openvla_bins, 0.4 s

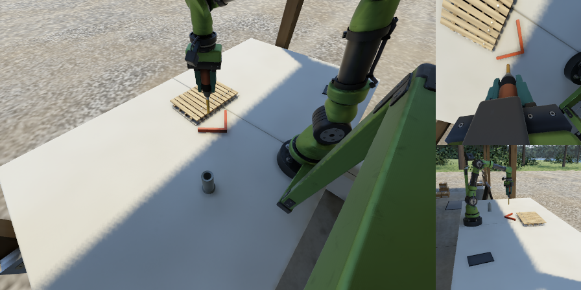R -37 -192 517, 0 59 81, 100 6 -5, 33. Camera 1297, 0 -59 -80

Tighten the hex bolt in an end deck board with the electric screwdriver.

146 77 176 128 98 85 63
